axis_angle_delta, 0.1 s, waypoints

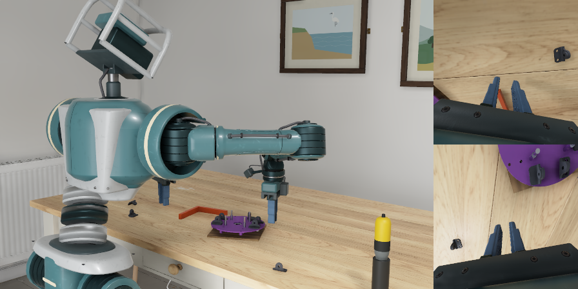R 460 -199 91, 0 0 -100, 91 40 0, 15. L 410 247 75, 0 0 -100, 30 95 0, 24. Base. Camera -771 -1121 543, 72 68 -14, 68 -73 0

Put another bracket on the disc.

right position: 0.0 0.1 0.0; rotation: -0.88 0.48 -0.02 0.1
left position: -1.0 5.2 -0.7; rotation: 0.02 0.03 1.00 10.9
base: 0.0 -0.1 0.0
